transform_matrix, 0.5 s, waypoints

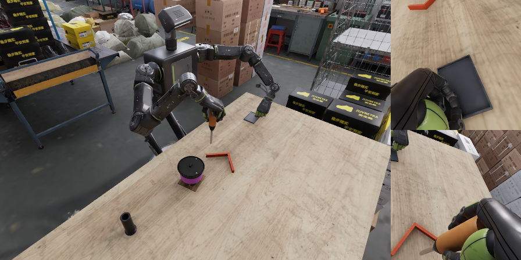R 486 -195 307, -1 2 -100, 64 77 1, 28, tips 15 24 124, 24 67 125, 7 67 125, -10 43 56, -21 41 51. L 447 367 -1, -22 3 -97, -20 98 8, 0, tips 18 -39 106, 20 -52 108, 6 -45 64, -10 -42 58, -22 -42 52. Base. Camera 950 -818 884, -52 57 -64, 74 67 -1
right matrix: -0.768 0.640 -0.008 0.486 0.640 0.768 0.018 -0.195 0.017 0.009 -1.000 0.307; gripper: 0.028; thumb: 0.015 0.024 0.124; index: 0.024 0.067 0.125; middle: 0.007 0.067 0.125; ring: -0.010 0.043 0.056; little: -0.021 0.041 0.051
left matrix: -0.954 -0.198 -0.223 0.447 -0.211 0.977 0.033 0.367 0.211 0.079 -0.974 -0.001; gripper: 0.000; thumb: 0.018 -0.039 0.106; index: 0.020 -0.052 0.108; middle: 0.006 -0.045 0.064; ring: -0.010 -0.042 0.058; little: -0.022 -0.042 0.052
base: 0.000 0.000 0.000

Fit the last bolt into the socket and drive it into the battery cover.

right matrix: -0.768 0.641 -0.007 0.486 0.640 0.768 0.019 -0.195 0.018 0.010 -1.000 0.308; gripper: 0.013; thumb: 0.016 0.045 0.118; index: 0.022 0.056 0.122; middle: 0.006 0.056 0.121; little: -0.021 0.041 0.052
left matrix: -0.955 -0.199 -0.222 0.447 -0.211 0.977 0.031 0.367 0.211 0.077 -0.975 -0.001; thumb: 0.018 -0.042 0.105; index: 0.019 -0.048 0.106; ring: -0.011 -0.042 0.057; little: -0.021 -0.041 0.052
